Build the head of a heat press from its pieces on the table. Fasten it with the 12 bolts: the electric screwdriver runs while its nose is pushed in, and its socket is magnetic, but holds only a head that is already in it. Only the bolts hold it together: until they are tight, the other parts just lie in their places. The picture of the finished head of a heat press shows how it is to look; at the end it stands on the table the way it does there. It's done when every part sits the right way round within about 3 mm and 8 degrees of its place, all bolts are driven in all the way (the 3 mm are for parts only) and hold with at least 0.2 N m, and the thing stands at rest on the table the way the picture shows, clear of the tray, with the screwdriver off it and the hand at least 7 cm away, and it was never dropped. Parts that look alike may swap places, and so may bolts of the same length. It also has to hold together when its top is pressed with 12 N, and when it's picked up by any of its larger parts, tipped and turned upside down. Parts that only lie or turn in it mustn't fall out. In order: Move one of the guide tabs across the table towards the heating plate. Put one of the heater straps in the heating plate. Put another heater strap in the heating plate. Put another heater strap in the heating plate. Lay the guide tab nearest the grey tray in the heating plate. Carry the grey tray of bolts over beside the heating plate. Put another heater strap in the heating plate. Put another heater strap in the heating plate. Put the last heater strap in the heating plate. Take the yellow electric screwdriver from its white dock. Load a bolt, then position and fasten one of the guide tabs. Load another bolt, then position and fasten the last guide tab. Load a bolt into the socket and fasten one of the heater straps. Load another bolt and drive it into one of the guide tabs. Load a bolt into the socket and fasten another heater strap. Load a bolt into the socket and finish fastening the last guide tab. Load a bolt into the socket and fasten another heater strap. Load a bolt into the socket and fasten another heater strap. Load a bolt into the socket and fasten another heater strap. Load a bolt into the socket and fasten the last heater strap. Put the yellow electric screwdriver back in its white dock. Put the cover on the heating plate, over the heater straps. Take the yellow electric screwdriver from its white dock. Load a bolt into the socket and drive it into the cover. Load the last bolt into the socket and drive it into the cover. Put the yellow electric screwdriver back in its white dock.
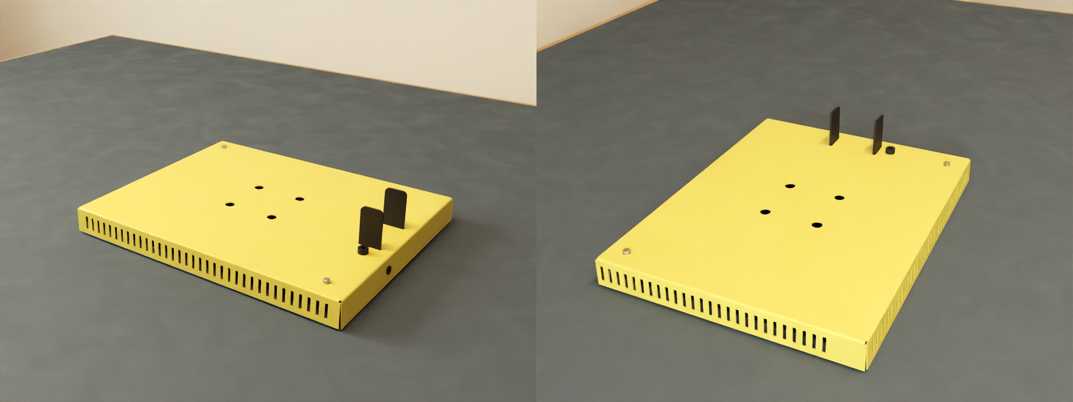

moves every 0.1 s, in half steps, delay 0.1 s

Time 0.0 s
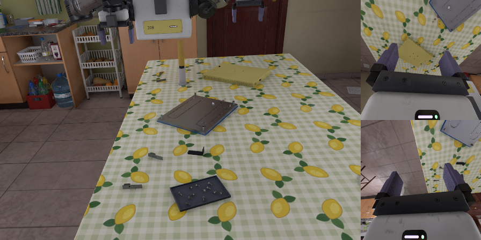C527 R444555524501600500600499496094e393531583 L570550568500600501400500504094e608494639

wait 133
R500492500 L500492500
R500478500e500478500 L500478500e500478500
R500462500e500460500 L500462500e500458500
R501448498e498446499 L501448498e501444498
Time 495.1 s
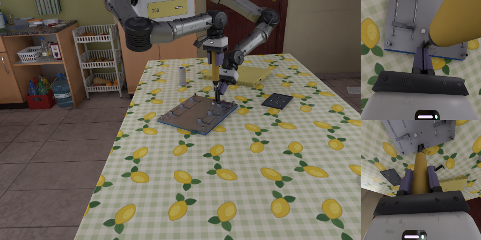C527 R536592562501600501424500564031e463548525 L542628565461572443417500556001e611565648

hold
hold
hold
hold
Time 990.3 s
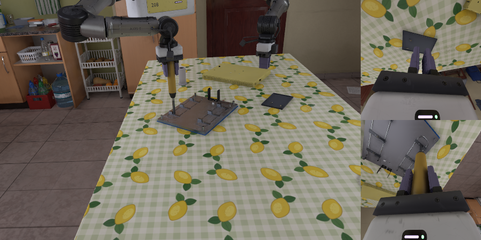C527 R489591531500600500404500473031e409535518 L591601568501600500553500585011e621534642

R499504497
R503504499
R503504502
R500504504
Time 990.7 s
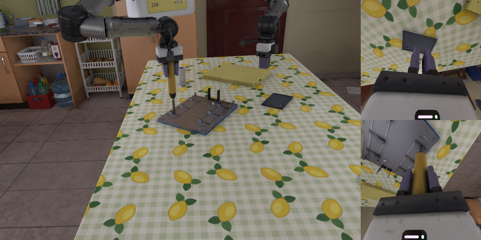C527 R489591530500600501404500473031e409535518 L591601568501600500553500585011e621534642

hold
R498506503
R500508500
hold
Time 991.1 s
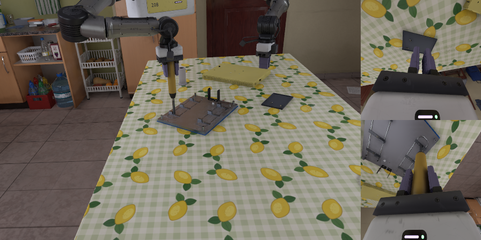C527 R489591531500600500404500473031e409535518 L591601568501600500553500585011e621534642

hold
hold
hold
hold
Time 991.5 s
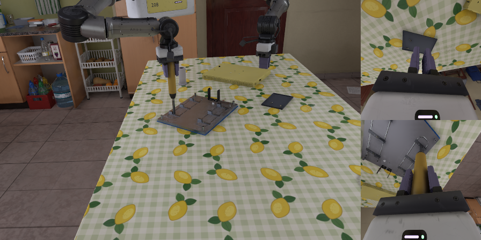C527 R489592531500600501404500473031e409535518 L591601568501600500553500585011e621534642

hold
hold
hold
hold
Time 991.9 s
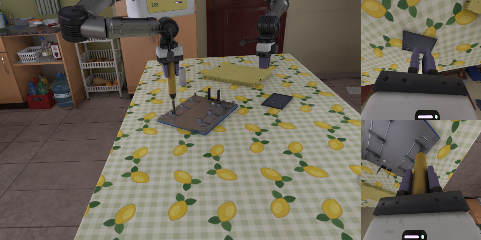C527 R489592531500600501404500473031e409535518 L591601568501600500553500585011e621534642

hold
hold
hold
hold
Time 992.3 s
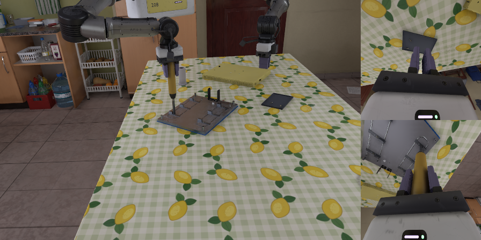C527 R489592531500600501404500473031e409535518 L591601568501600500553500585011e621534642

hold
hold
hold
hold
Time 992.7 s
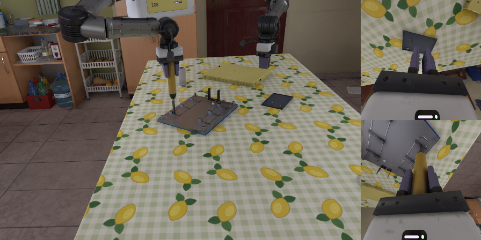C527 R489592531500600501404500473031e409535518 L591601568501600500553500585011e621534642

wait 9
R499506502
R499508502
R498508503
R498508503
hold
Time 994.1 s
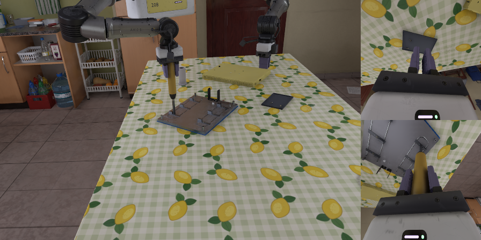C527 R489592531500600501404500473031e409535518 L591601568501600500553500585011e621534642

R499508502
hold
R499508502
hold
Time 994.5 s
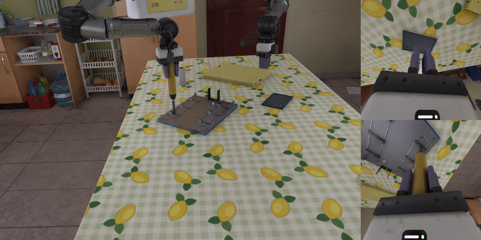C527 R489592531500600501404500473031e409535518 L591601568501600500553500585011e621534642

R499508502
R499510502
hold
hold
